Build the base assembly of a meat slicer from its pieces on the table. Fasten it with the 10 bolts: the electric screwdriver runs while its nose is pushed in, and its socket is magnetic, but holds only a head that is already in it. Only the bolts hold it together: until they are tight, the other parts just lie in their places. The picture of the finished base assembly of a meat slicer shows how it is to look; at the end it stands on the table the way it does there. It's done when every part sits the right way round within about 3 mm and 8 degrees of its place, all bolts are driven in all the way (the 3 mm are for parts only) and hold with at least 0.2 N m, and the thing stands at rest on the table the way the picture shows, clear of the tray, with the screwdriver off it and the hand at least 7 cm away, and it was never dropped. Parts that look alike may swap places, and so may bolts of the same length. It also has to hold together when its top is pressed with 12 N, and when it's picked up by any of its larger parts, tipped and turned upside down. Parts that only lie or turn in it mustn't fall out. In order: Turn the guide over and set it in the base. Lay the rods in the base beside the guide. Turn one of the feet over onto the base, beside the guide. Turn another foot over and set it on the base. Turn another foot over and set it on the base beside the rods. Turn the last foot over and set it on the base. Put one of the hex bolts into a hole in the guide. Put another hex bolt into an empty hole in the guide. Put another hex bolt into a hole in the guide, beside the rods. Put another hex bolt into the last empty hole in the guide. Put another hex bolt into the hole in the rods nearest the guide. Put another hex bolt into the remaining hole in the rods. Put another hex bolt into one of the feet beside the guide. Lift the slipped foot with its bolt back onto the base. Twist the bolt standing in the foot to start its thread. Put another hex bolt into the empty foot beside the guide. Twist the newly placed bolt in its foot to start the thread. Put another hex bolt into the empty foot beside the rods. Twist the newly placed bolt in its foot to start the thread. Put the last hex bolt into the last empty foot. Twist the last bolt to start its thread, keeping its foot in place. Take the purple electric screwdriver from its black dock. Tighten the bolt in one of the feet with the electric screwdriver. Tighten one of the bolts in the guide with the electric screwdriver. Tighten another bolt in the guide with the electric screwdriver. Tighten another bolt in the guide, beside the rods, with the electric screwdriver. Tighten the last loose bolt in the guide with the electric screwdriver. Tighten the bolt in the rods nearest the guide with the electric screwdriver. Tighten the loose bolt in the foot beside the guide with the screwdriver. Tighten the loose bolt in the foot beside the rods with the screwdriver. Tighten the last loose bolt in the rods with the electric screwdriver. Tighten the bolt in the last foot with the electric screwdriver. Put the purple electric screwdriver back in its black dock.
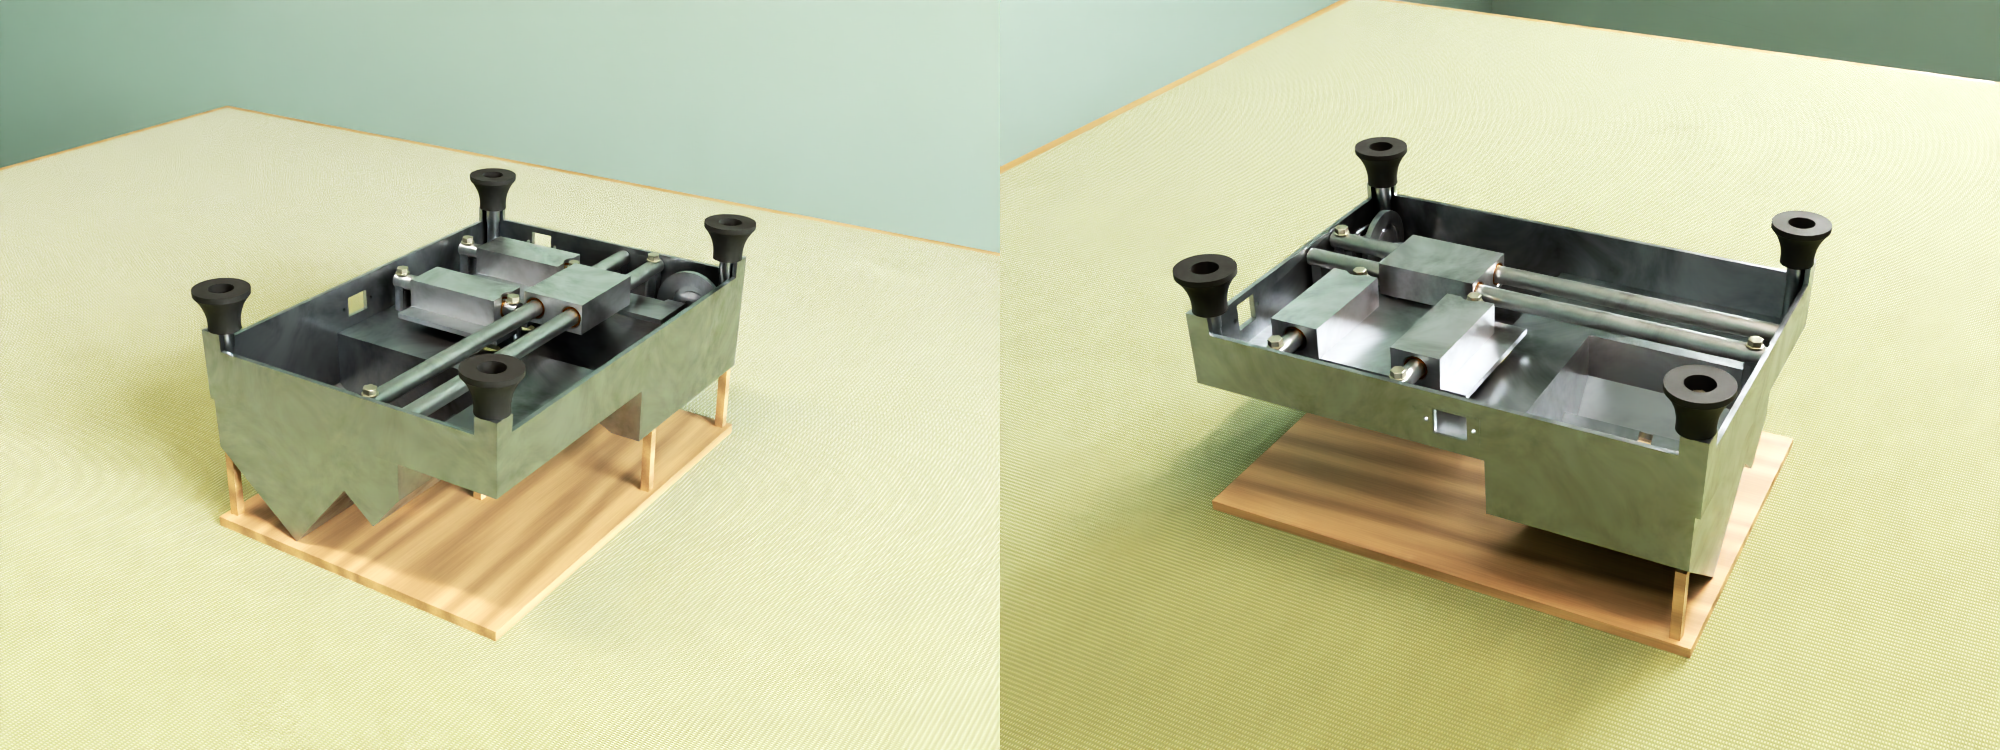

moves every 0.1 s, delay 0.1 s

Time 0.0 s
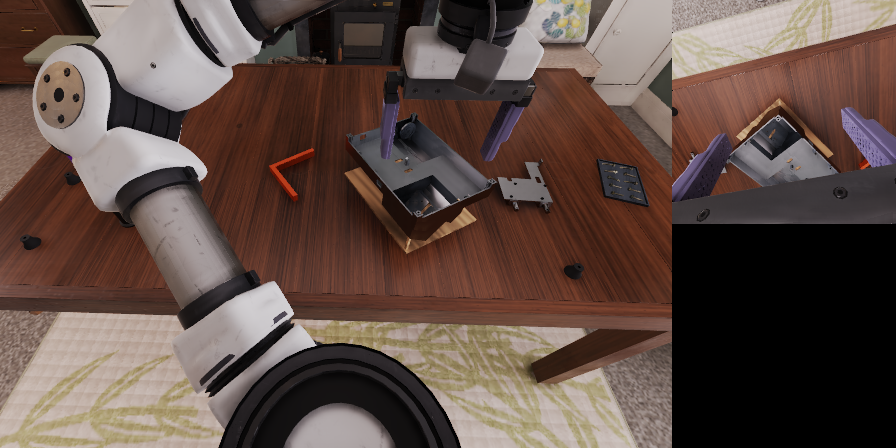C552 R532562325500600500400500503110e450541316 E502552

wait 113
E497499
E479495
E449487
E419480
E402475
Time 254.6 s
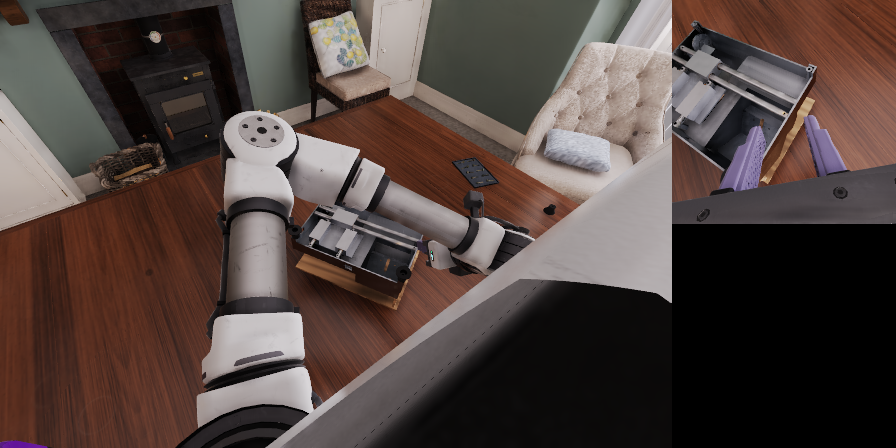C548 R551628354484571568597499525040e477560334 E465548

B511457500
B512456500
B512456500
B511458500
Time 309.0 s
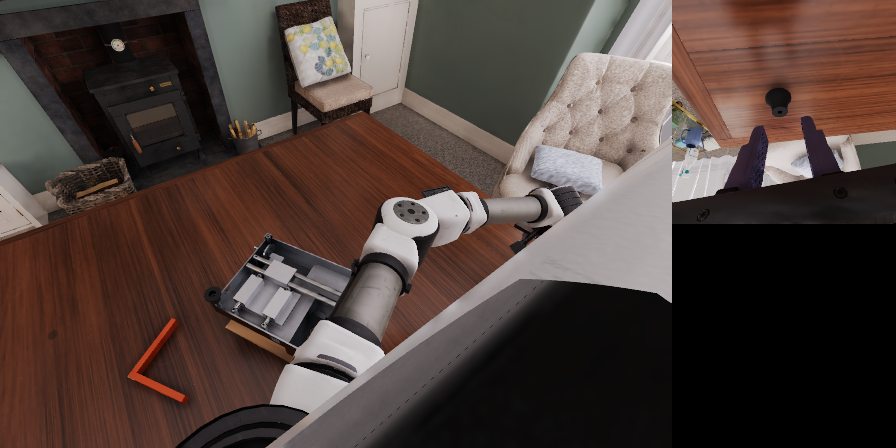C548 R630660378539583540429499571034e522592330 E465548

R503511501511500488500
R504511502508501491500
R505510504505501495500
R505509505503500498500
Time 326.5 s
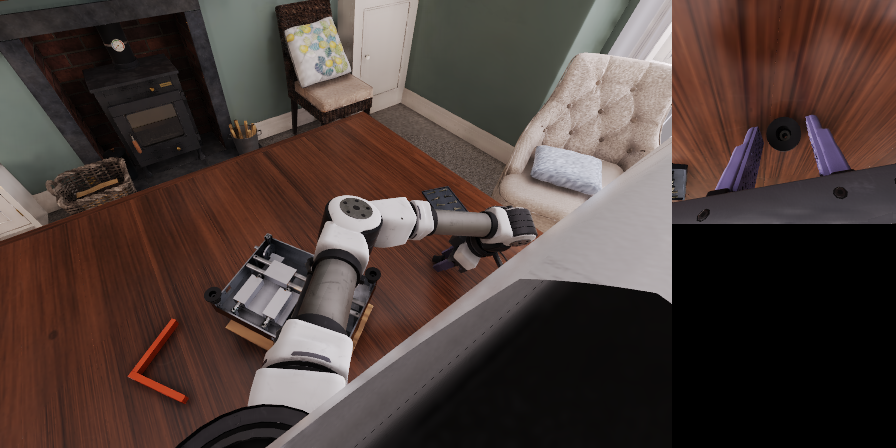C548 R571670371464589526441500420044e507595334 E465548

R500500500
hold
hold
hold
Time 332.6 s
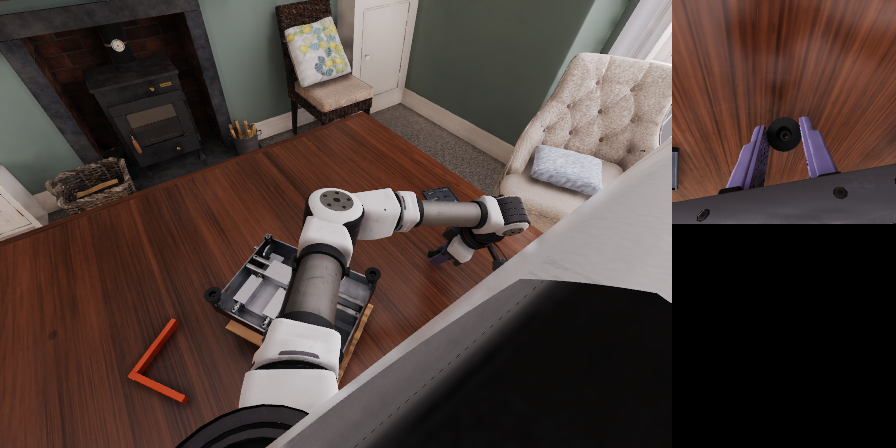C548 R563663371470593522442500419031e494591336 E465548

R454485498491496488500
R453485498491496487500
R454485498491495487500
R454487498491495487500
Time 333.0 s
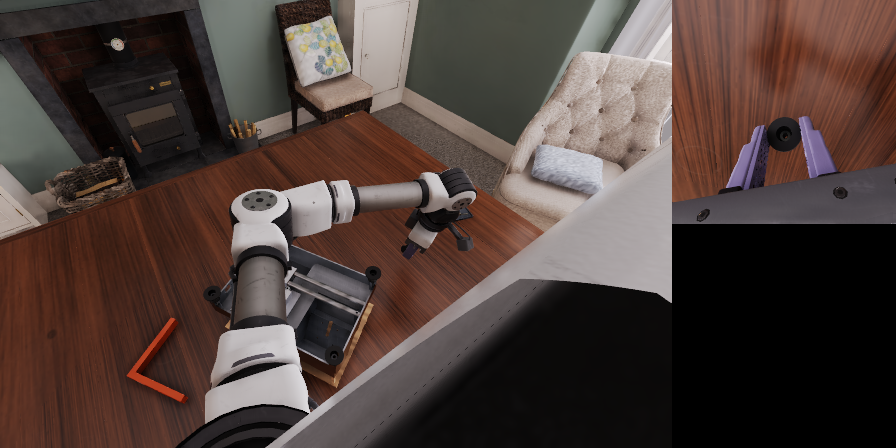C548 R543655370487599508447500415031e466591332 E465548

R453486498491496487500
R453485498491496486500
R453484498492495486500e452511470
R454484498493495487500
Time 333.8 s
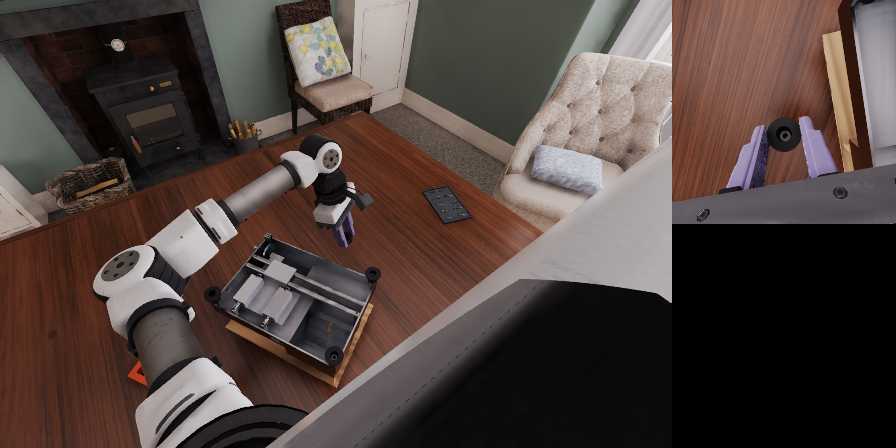C548 R500642369531594486459500409031e428599307 E465548

R453486499493496486500
R453485499494495486500
R454484499494495486500e487510478
R455485500494496486500
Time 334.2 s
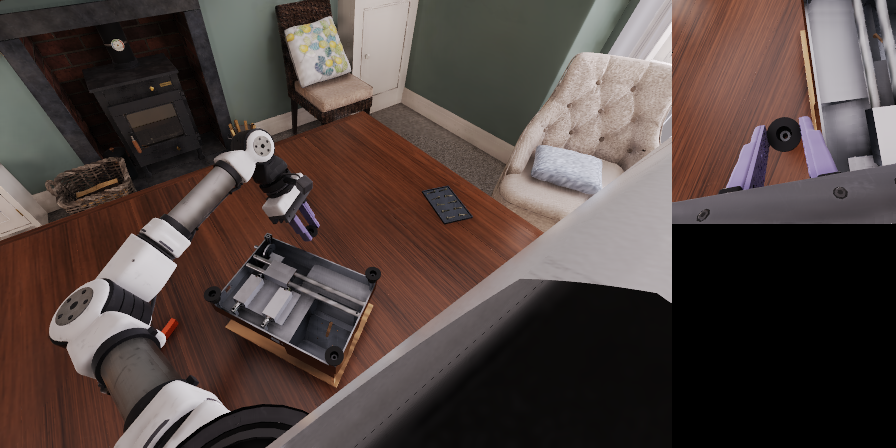C548 R483636368549585482465500406031e421603296 E465548

R456486500495496486500
R460489499495496487500
R469494499496497490500e493495492
R480500499498498493500e494491494
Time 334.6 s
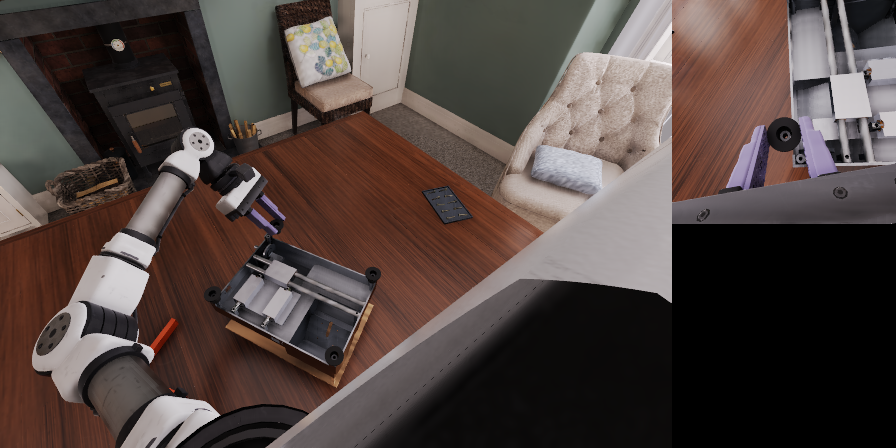C548 R466631368565573479470499405031e418603291 E465548

R489503500
R496504500500500499500
R499504500
hold
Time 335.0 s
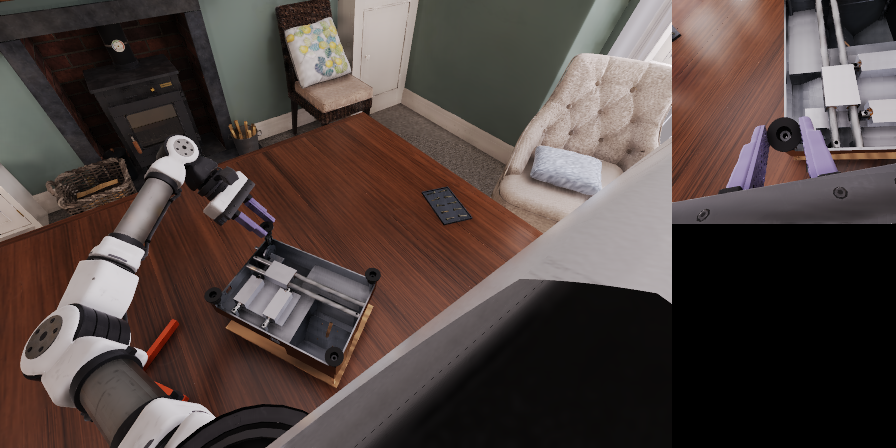C548 R463633368568571479471500404031e417603290 E465548

hold
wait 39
R500501500
R500502500500500501500
R499505500500501502500
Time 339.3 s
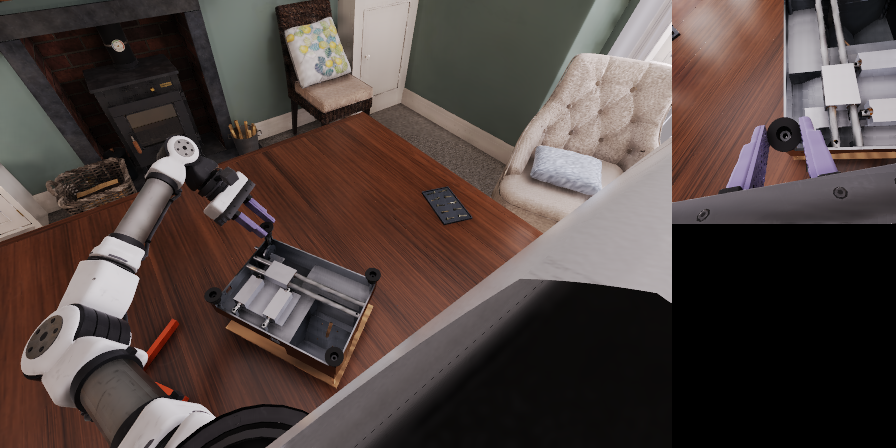C548 R463634368567571479471500404031e417603290 E465548

R499506499500501503500
R500505499
R500504499
R500503500
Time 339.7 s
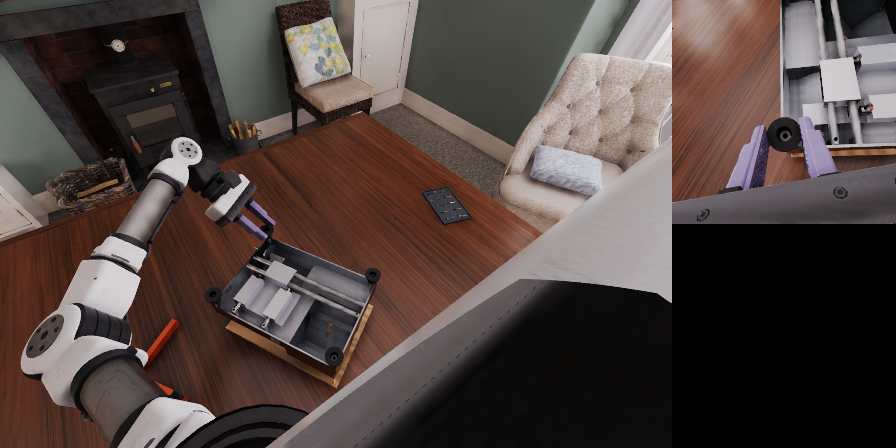C548 R463636368565573479470499405031e417604290 E465548

hold
R500501500
hold
R500500500
hold
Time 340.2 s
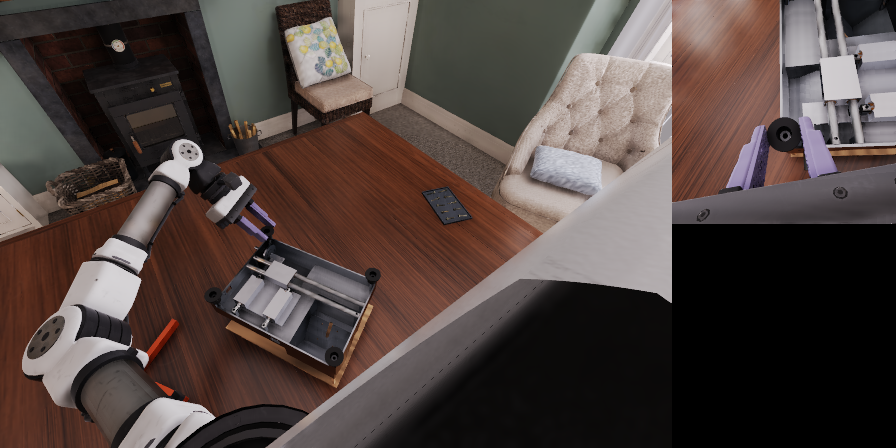C548 R463636368565573479470499405031e417604290 E465548

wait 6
R499500500
hold
R499500501
hold
R500500500
hold
hold
hold
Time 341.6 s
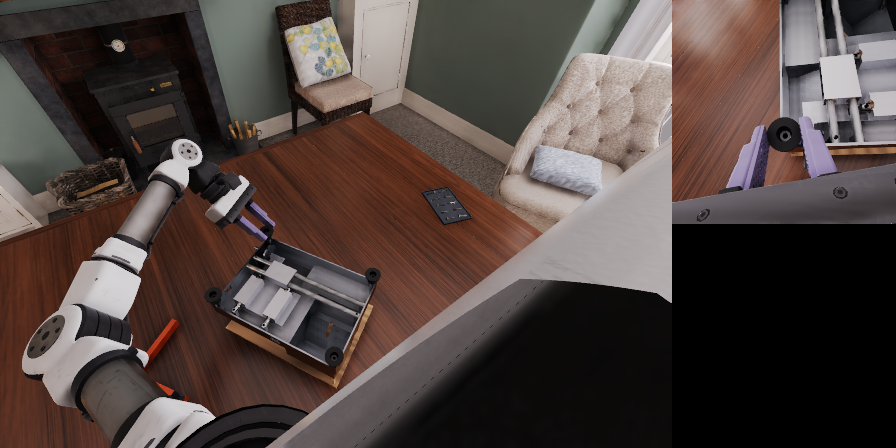C548 R462636368565573479470499405031e417604290 E465548

hold
R500500500500500500514
R500500500500500500509
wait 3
R498499501
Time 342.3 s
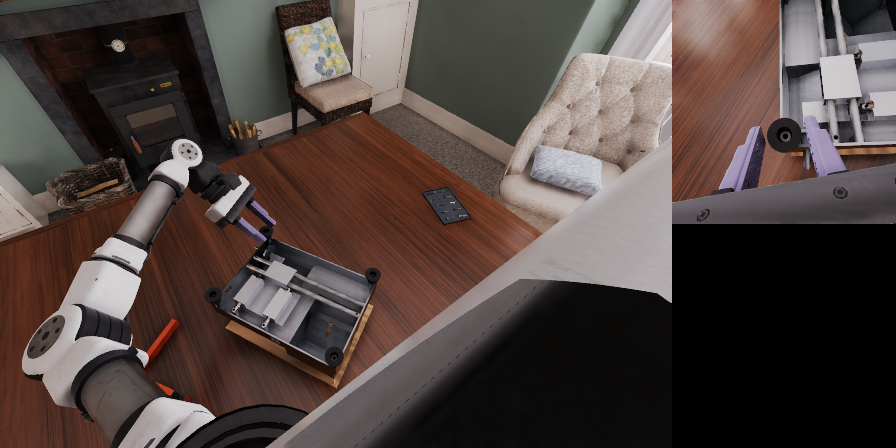C548 R462636368565573479470499405040e417604290 E465548

R496496501
R493492502
R491489503
R491490503
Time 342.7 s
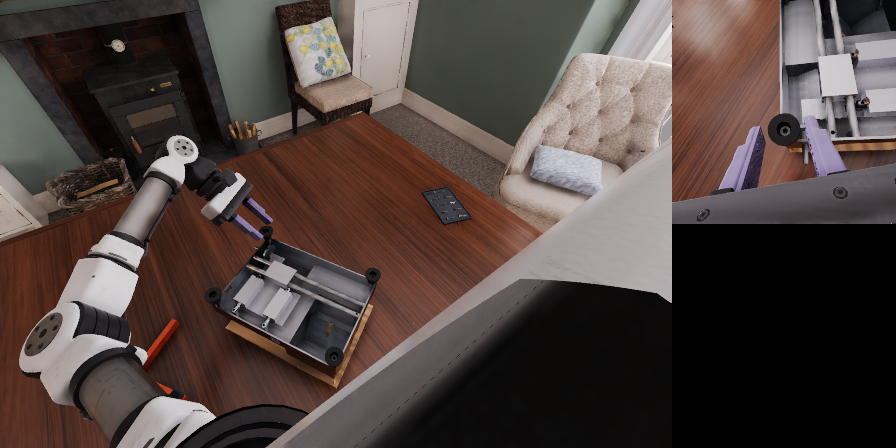C548 R460633369565573479470499405040e417602291 E465548

R493492503e497488502
R496496502
hold
hold
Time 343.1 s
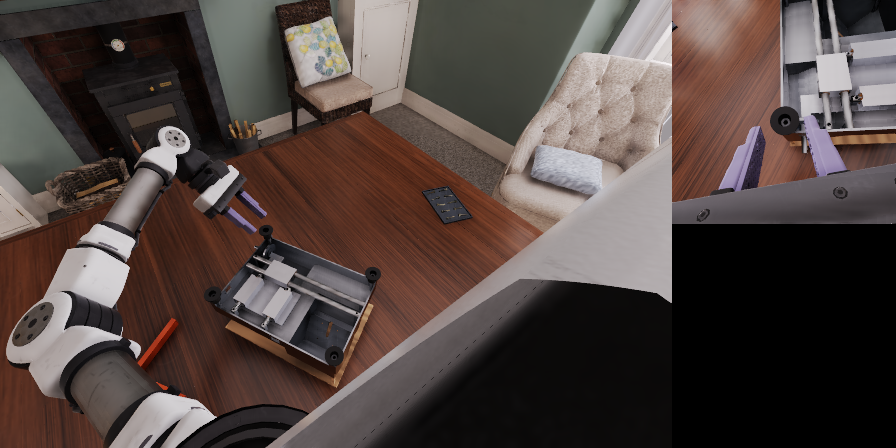C548 R458631369565573479470499405040e416598292 E465548

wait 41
R500498500
R500495500
R500492500
R501490500
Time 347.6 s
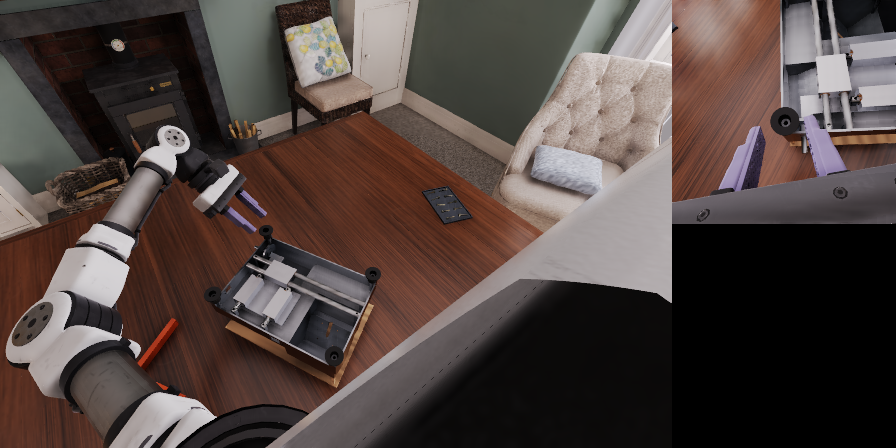C548 R458629369565573479470499405040e416597292 E465548

R501490500
R500492500
R499495500
hold
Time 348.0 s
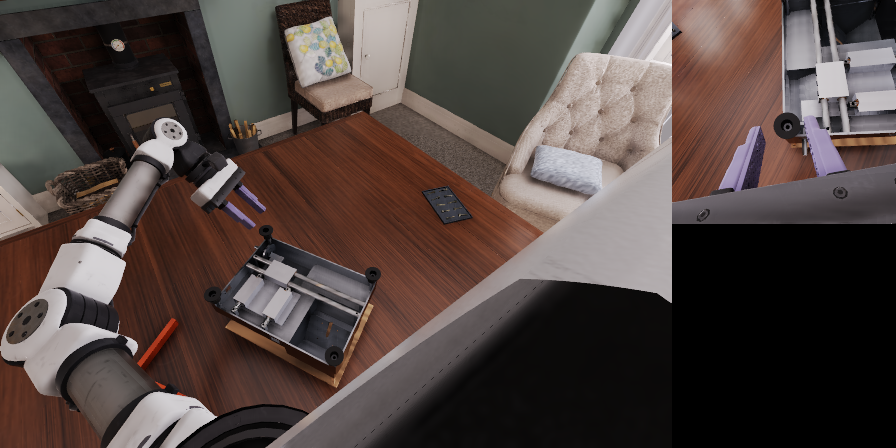C548 R458626369565573479470499405040e416595292 E465548

hold
hold
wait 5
B499497500
B498493500
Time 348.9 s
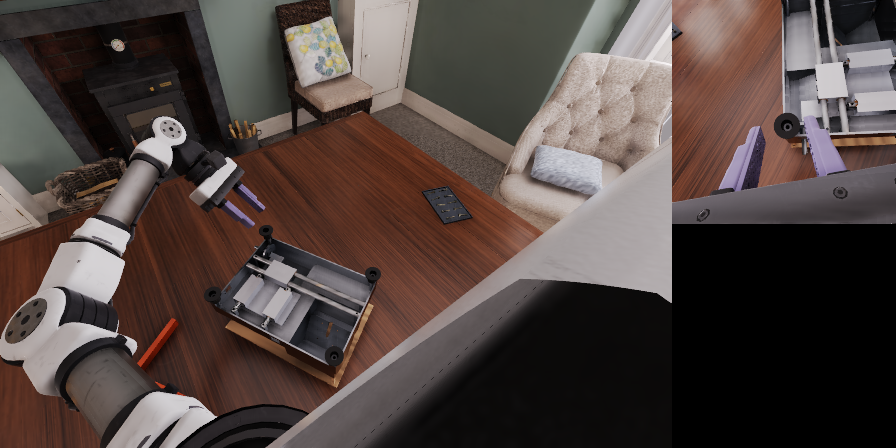C548 R458626369565573479470499405040e416595292 E465548

R501500500 B498489500
B497486500
B496483500
B495480500
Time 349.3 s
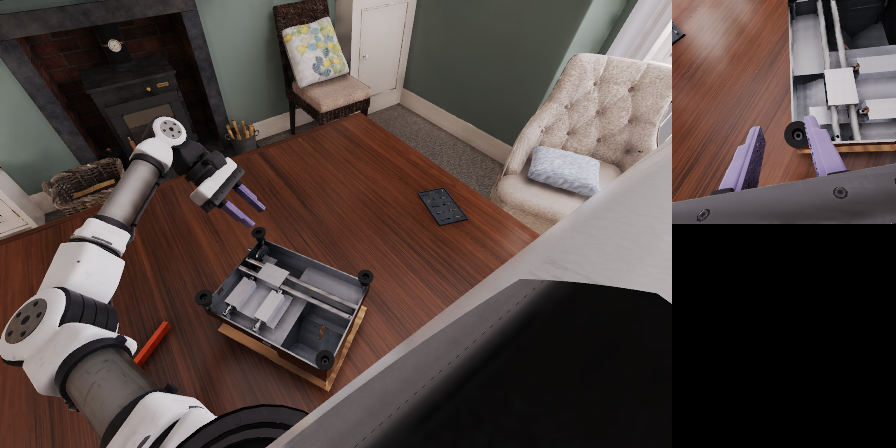C548 R458626369565573479470499405040e416595292 E465548

B494476500
B493473500
B493470500
B493468499
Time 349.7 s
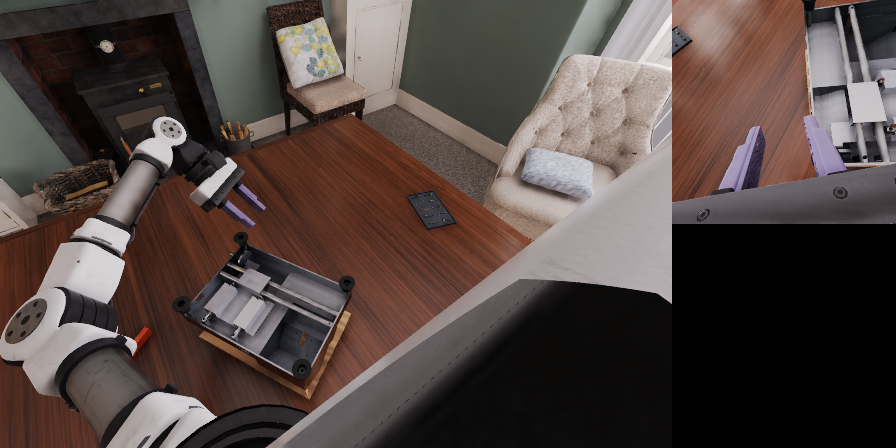C548 R458625369565573479470499405040e416595292 E465548

B492466499
B491463500
B491461500
B490459500
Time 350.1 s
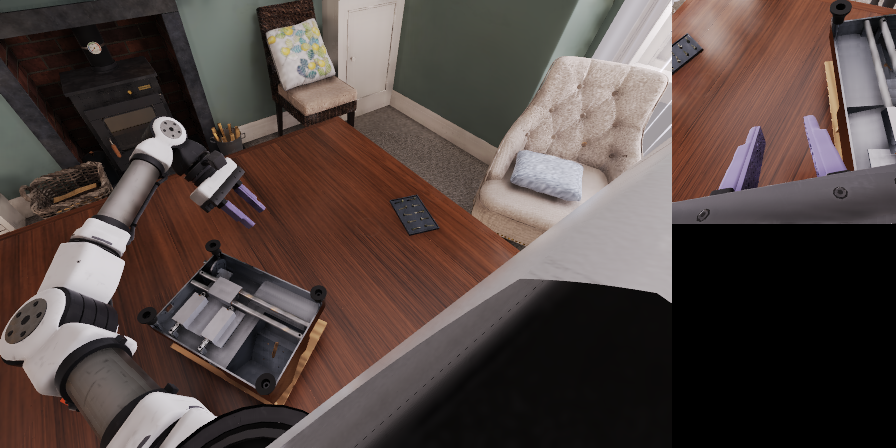C548 R458625369565573479470499405040e413595291 E465548

B490458500
B490457500
B490456499
B489455499
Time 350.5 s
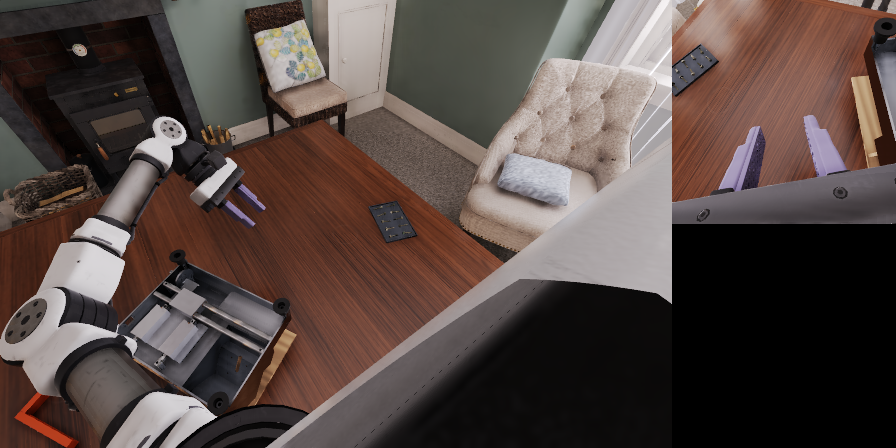C548 R458625369565573479470499405040e416595292 E465548

B489454500
B489454500
B489455500
B489455500
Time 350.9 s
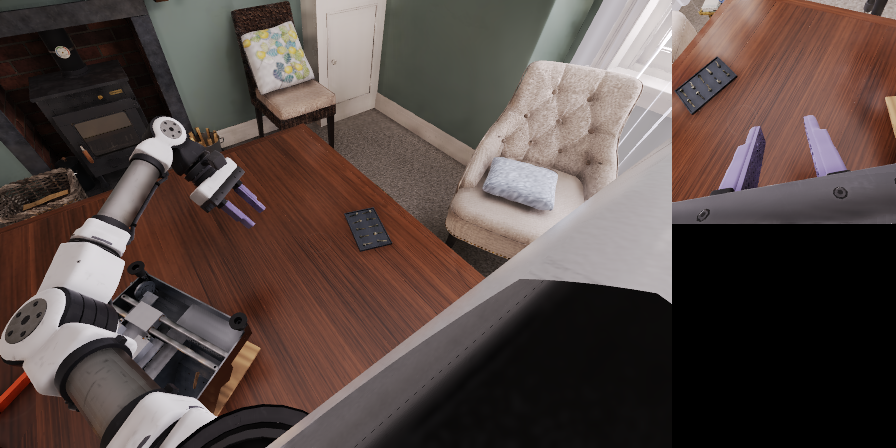C548 R458626369565573479470499405040e416595292 E465548

B490455500
B490456499
B490458499
B490460500
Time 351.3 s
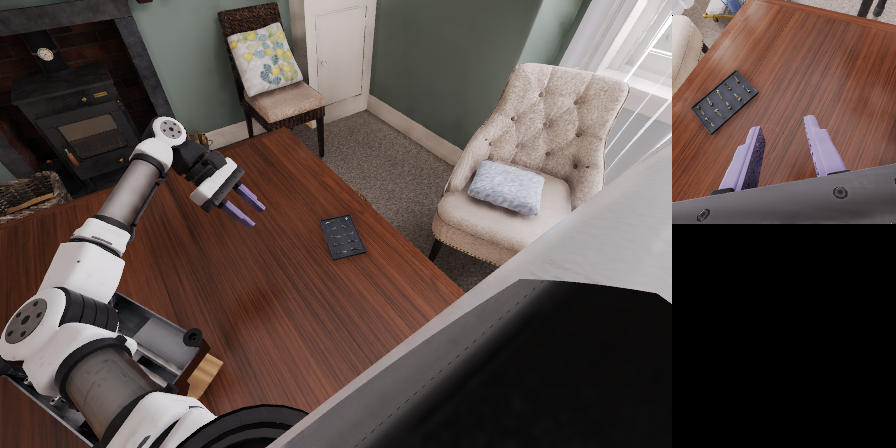C548 R458626369565573479470499405040e416595292 E465548

B491461500
B491463500
B492465500
B492468500
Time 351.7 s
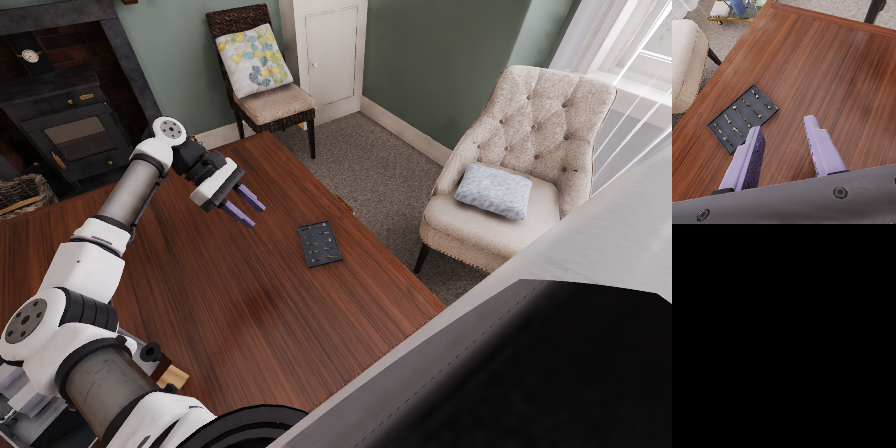C548 R458626369565573479470499405040e415595292 E465548

B493471499
B494474499
B495476500
B495479500
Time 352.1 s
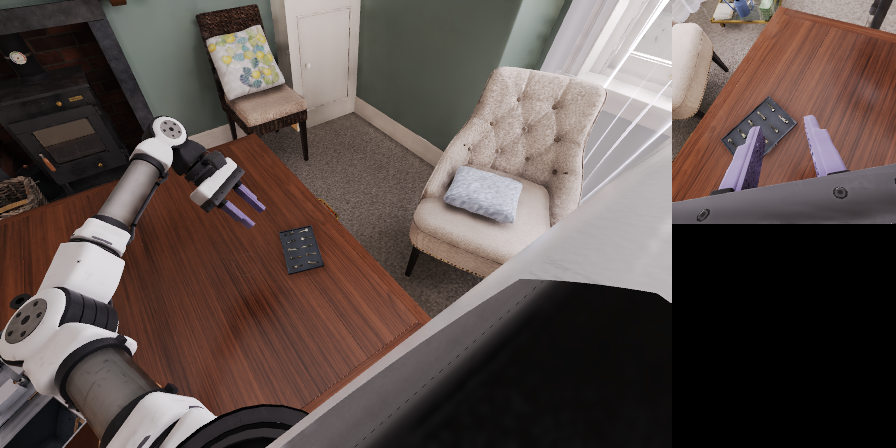C548 R458626369565573479470499405040e415595291 E465548

B495482500
B496486500
B498490500
B499494500
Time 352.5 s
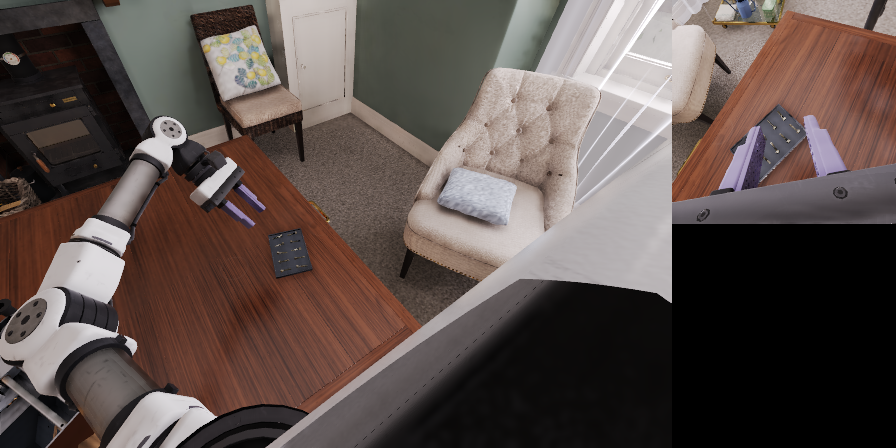C548 R458625369565573479470499405040e415595292 E465548

B499497500
hold
hold
hold
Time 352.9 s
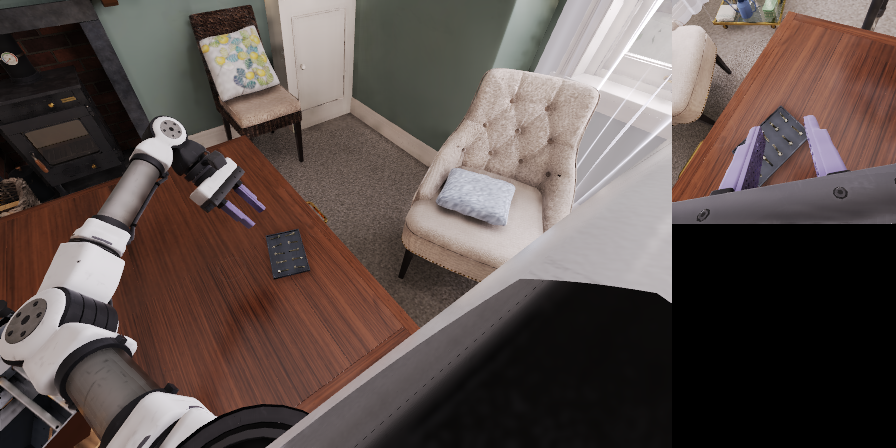C548 R458625369565573479470499405040e416595292 E465548

hold
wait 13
R500500500500500500473
R500503501500498500500
R500507502500496500500
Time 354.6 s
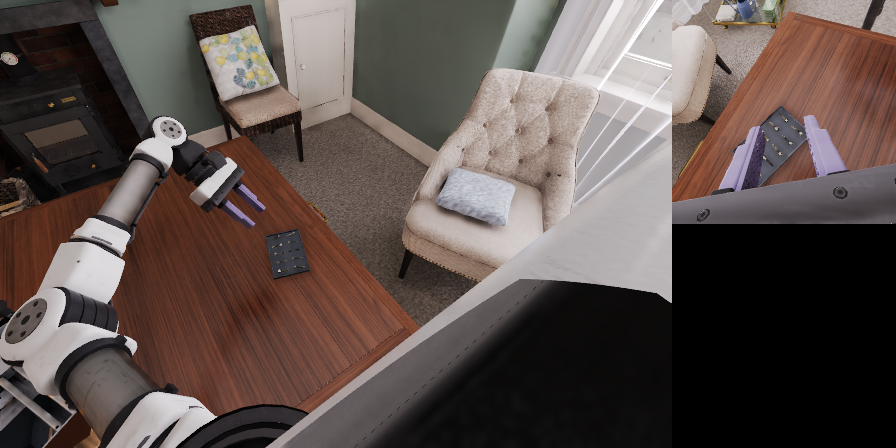C548 R458626370565573480472499404040e416596292 E465548

R501517504500491500500
R501527507501484501500
R501536509501478501500
R501542510501475501500
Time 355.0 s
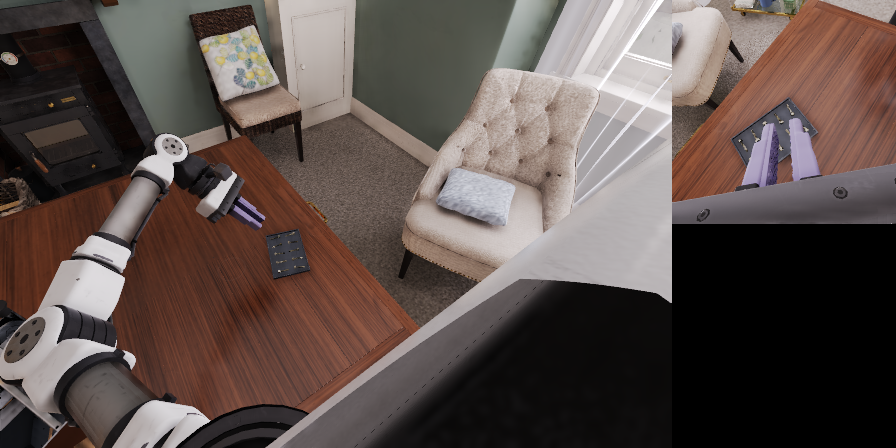C548 R458637372567574494492499400013e414603285 E465548

R502543510500475501500
R501539509500477501500
R500530507501482501500
R500520504501488500500
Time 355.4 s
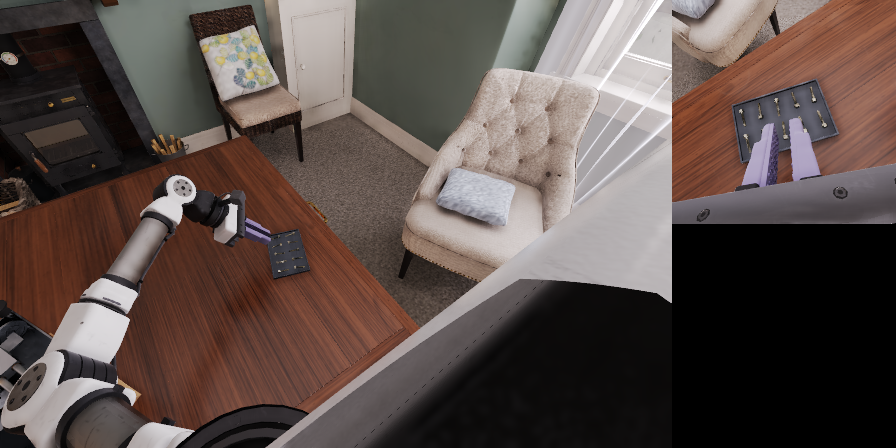C548 R459653376565574516525500403013e414613276 E465548

R500510502500494500500
R500503501
R499501500
hold
hold
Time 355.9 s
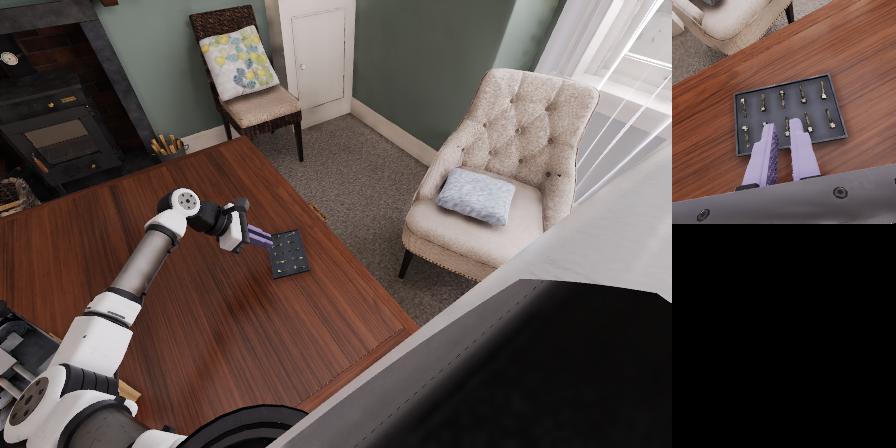C548 R458656377564574520530500405013e414615274 E465548

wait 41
R501502499501500499500
R504505496501500496500
R508510493502499493500
R512515489504499488500
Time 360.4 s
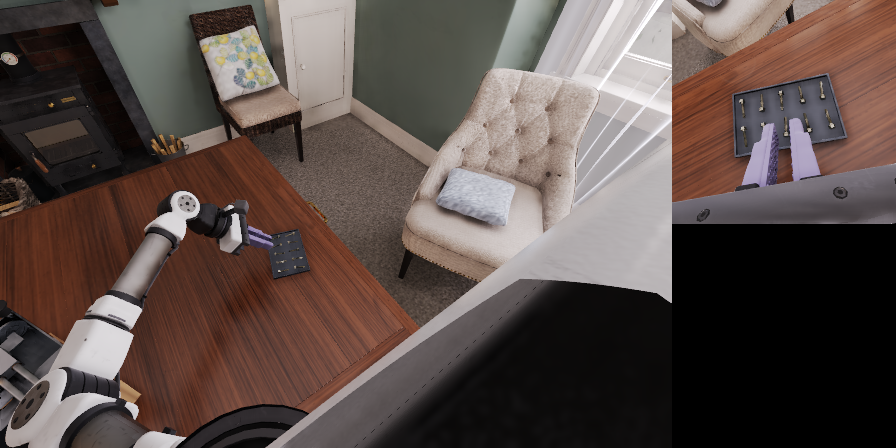C548 R460658375568571521530500405013e415618272 E465548

R513516488505500487500
R510513491503500490500
R506507494502500493500
R503503497
